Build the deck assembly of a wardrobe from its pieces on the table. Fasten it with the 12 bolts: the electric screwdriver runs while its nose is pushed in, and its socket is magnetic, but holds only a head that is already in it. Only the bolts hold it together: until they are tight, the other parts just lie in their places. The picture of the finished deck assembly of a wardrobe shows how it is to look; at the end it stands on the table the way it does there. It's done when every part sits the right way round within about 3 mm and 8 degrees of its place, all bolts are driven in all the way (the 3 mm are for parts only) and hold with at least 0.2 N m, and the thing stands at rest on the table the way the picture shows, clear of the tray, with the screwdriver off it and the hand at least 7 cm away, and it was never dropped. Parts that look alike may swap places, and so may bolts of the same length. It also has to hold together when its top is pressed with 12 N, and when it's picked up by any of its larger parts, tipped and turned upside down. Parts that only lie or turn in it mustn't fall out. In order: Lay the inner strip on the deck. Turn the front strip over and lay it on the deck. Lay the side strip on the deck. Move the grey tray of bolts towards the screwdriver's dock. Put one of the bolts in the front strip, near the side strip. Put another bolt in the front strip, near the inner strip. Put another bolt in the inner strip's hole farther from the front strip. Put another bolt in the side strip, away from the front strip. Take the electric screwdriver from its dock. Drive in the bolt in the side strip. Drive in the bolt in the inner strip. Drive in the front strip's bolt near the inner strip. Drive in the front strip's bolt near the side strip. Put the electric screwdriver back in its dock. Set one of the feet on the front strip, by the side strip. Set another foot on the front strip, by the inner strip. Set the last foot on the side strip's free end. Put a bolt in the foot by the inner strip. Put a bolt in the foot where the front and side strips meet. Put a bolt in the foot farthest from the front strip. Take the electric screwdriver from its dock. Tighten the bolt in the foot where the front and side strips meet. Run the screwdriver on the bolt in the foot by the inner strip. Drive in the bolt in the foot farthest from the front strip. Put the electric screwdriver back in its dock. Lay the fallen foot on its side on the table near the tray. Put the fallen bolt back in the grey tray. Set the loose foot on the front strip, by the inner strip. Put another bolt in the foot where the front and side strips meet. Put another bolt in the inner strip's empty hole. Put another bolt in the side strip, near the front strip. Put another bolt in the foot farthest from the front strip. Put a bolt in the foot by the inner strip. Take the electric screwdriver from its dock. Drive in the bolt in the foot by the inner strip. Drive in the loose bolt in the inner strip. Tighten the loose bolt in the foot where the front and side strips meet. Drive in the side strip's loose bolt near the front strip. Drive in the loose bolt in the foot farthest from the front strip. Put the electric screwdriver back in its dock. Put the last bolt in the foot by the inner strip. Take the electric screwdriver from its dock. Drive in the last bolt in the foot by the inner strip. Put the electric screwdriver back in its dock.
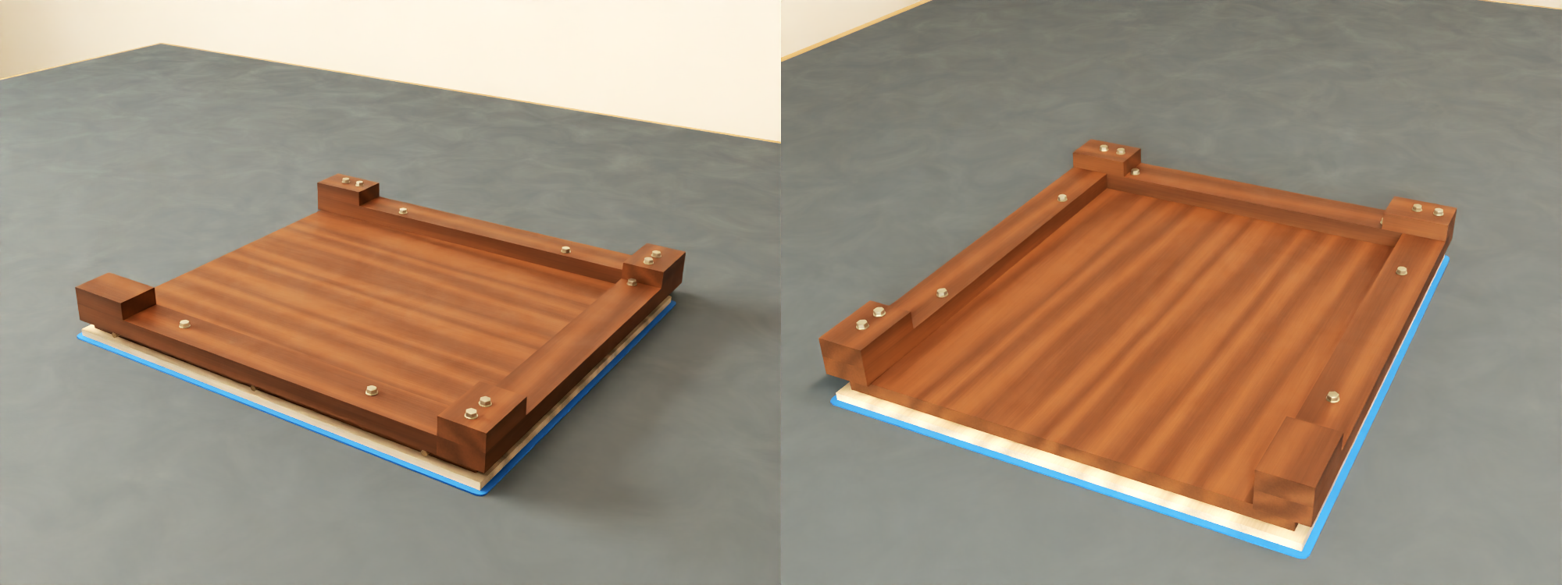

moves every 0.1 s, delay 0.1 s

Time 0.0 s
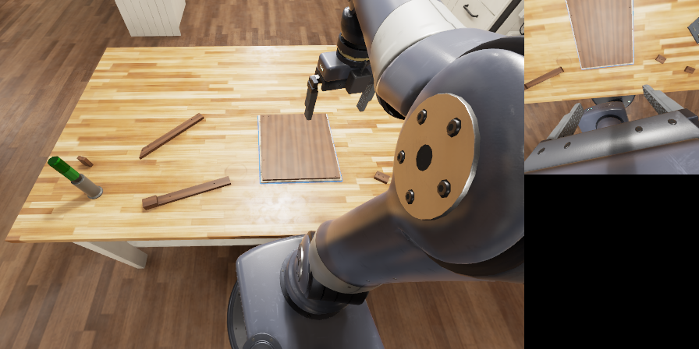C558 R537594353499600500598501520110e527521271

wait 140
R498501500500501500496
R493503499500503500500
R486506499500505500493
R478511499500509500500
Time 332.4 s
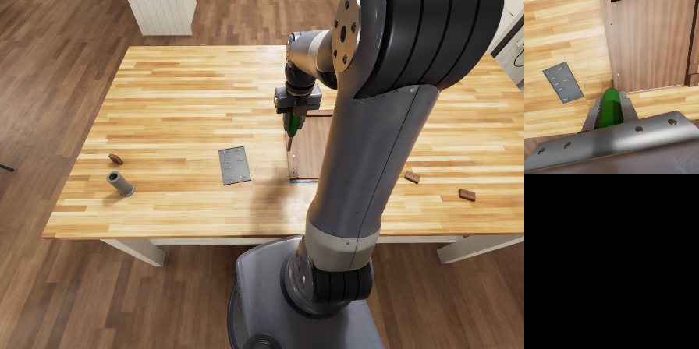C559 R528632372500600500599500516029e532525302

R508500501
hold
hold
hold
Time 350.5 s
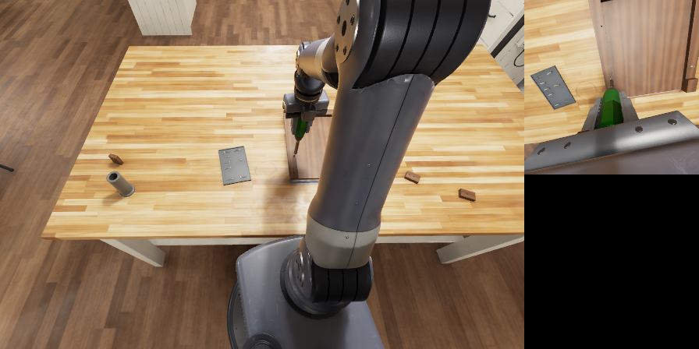C559 R531639373500600500599500516029e532527307

hold
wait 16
R500500499
R500503499
R500505499
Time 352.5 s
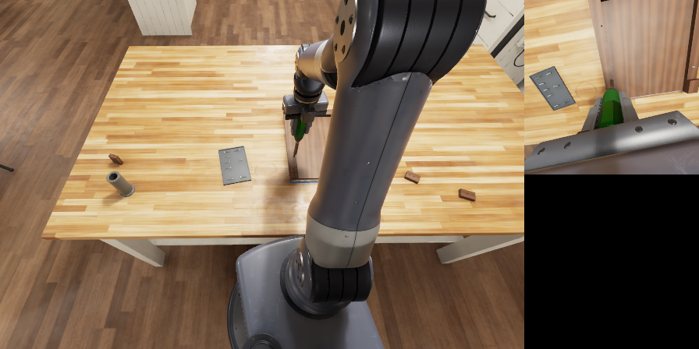C559 R530639373500600500599500516029e532527308

R500506499
R500506499
R500506500499500500500
hold
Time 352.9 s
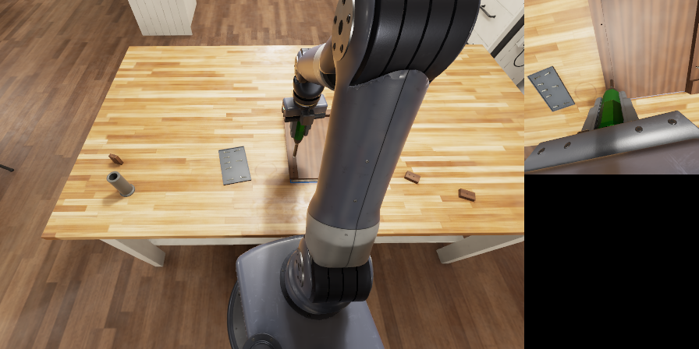C559 R530642373500600500599500516029e532528309

R501503499500500500500
hold
hold
hold
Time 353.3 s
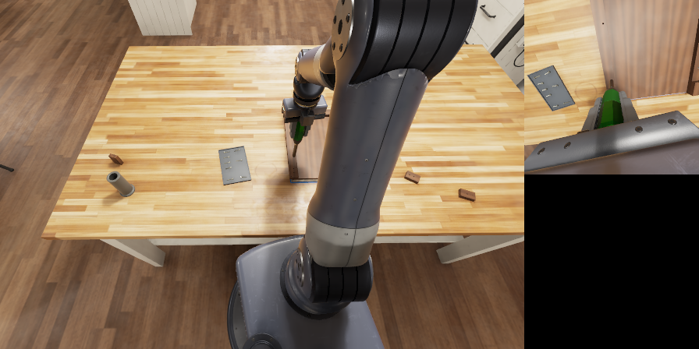C559 R530642373499600500599501516030e533528309

hold
R501503499
hold
hold
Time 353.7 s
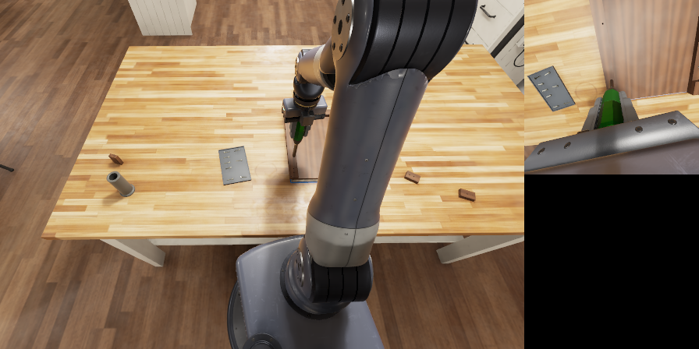C559 R530642373499600500599501516030e533528309

hold
hold
hold
hold
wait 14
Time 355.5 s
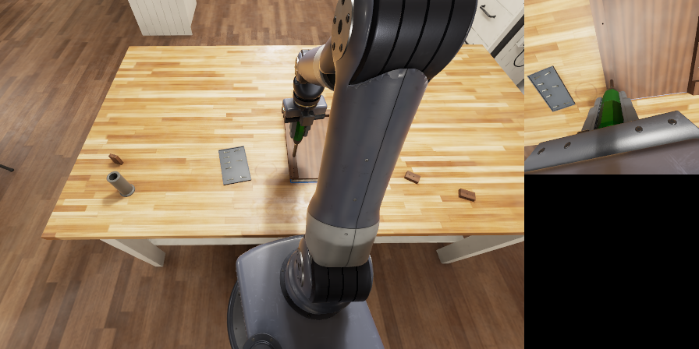C559 R530642373499600500599501516030e533528309

hold
hold
hold
hold
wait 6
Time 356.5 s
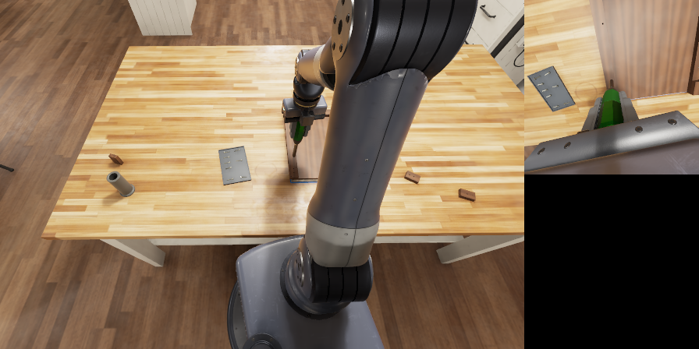C559 R530642373499600500599501516030e533528309

hold
hold
R501503499
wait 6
R501503499
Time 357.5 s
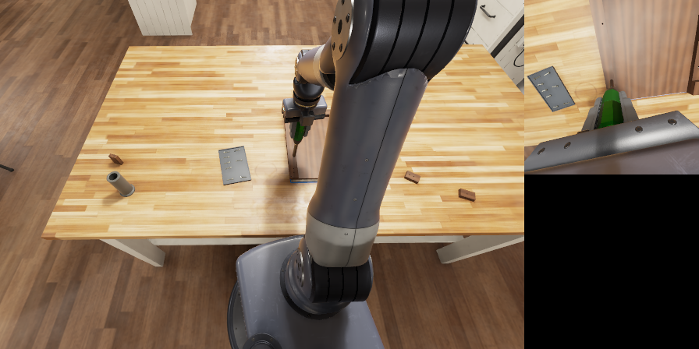C559 R530642373499600500599501516030e532528310

hold
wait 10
R501504499
hold
R501503499
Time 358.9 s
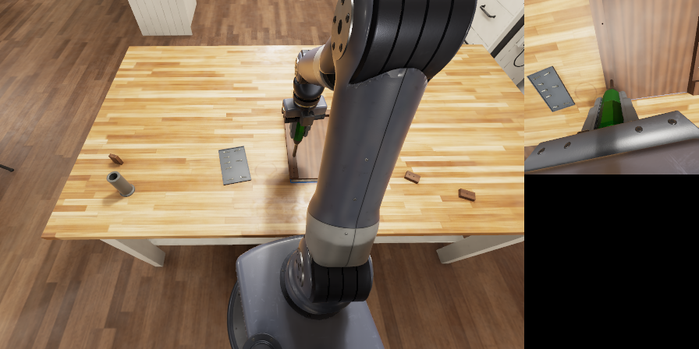C559 R530642373499600500599501516030e532528310

hold
hold
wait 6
R501502499
R501501500
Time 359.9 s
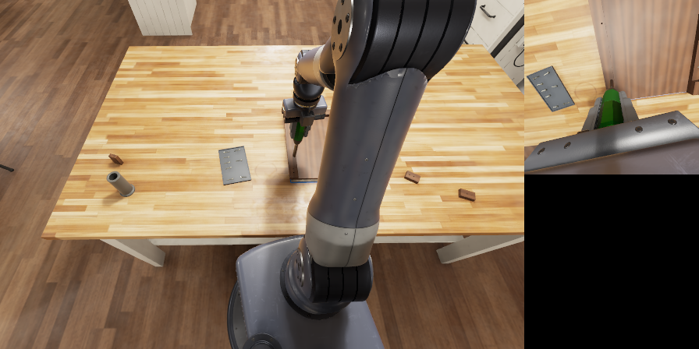C559 R530642373499600500599501516030e532528310

R500501500
R500500500
R501499499
R501499499
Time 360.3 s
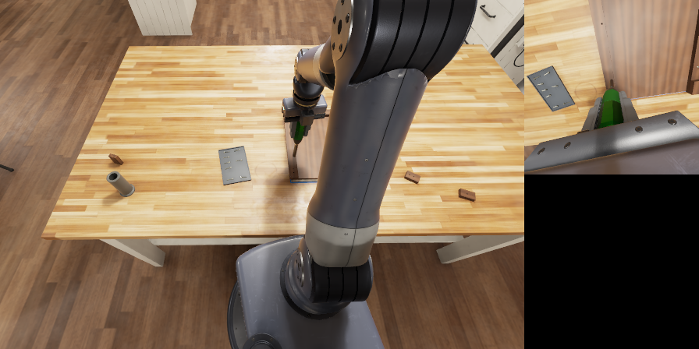C559 R530642373499600499599501516030e532528309

R501499499
R501498499
R501496500
R500496500
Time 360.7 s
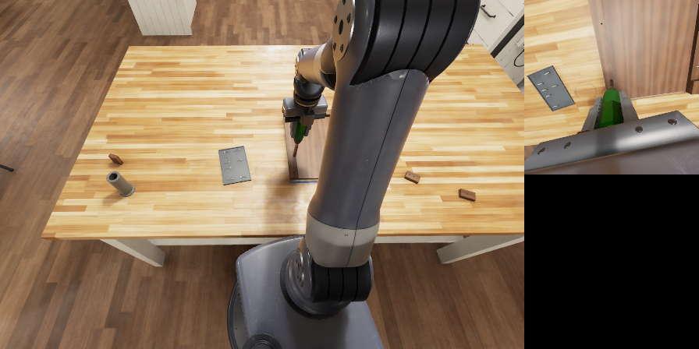C559 R530641373499600500599501516030e533528309

R500496499
R500497499
R500497499
R500497500
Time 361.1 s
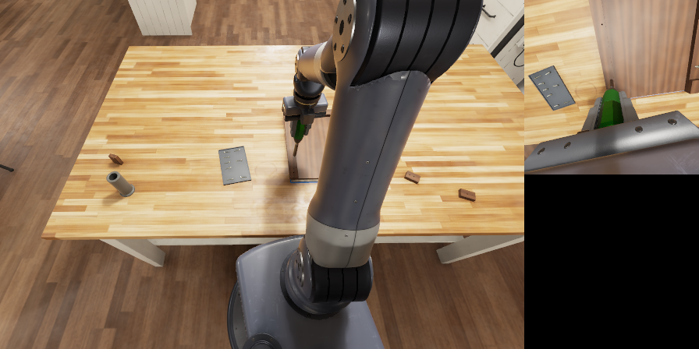C559 R530640373500600500599501516030e532528308

R500496500
hold
R501498499
hold
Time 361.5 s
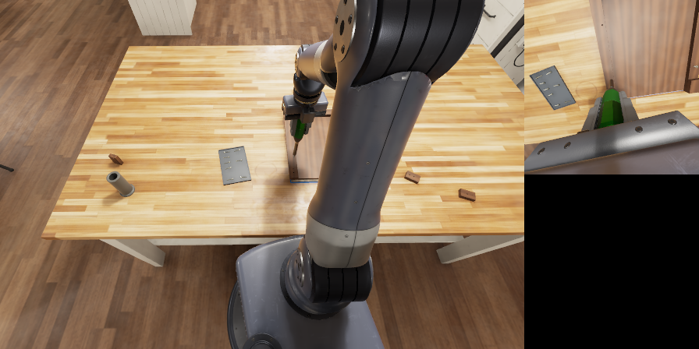C559 R530639373500600500599500516030e532527308

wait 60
R500500500
R499503499
R499505499
R500506499
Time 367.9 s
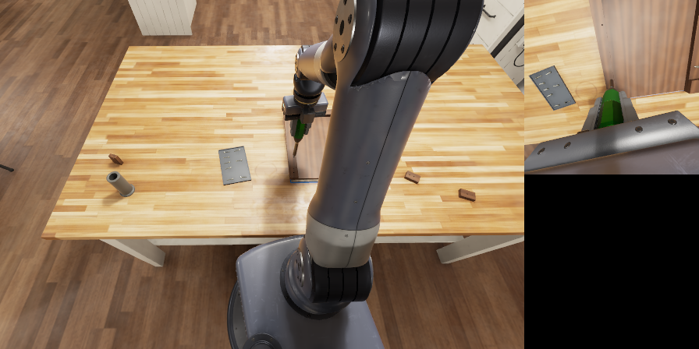C559 R530640373500600500599500516030e532528308

R500506500
R500507500
hold
hold
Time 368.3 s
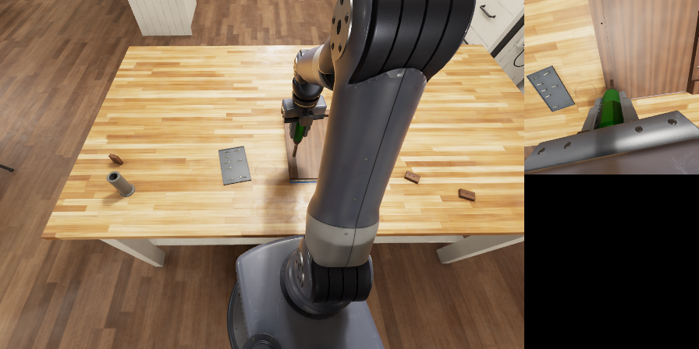C559 R530643373500600499599500516030e532528310

R501503500
hold
R500504500499500499500
hold
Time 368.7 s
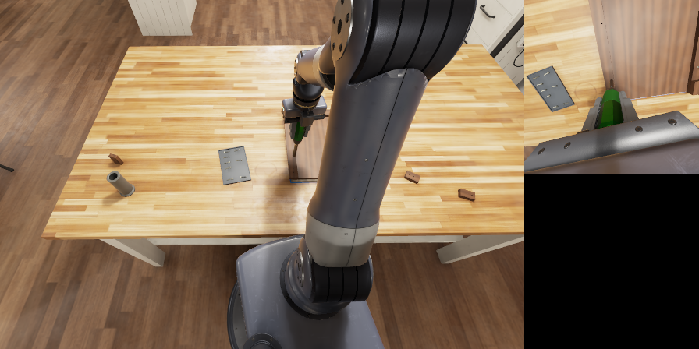C559 R530643373500600500599500516029e532528310

hold
hold
hold
hold
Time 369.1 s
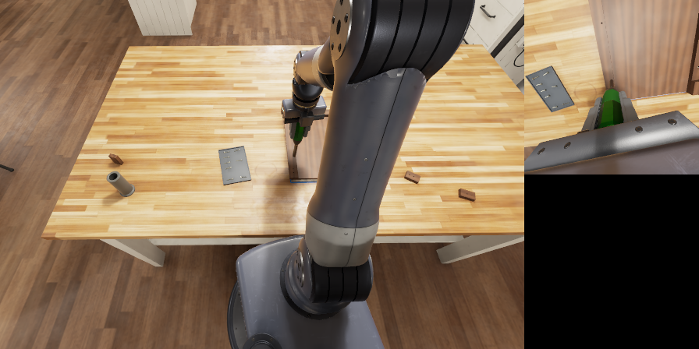C559 R530643373500600500599500516029e532528310

hold
hold
hold
hold
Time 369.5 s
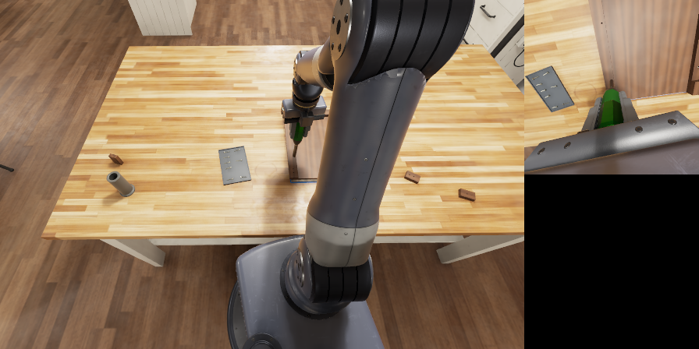C559 R530643373500600500599500516029e532528310

hold
R500504499
hold
hold
